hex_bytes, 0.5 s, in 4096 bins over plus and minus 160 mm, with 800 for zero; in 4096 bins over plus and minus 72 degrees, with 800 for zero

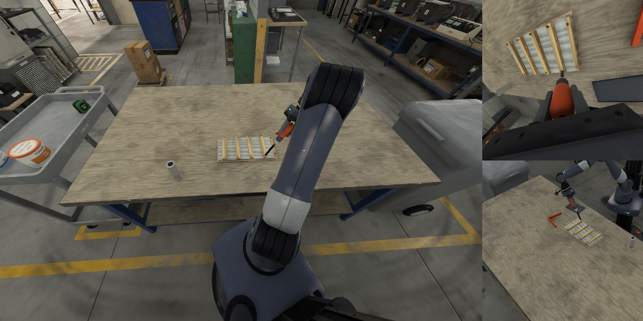R 201 516 553, -45 88 -15, 88 46 9, 34. Base. Camera 688, 0 80 60, 100 0 0

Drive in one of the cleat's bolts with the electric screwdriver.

80274671268983C80DC75800800800
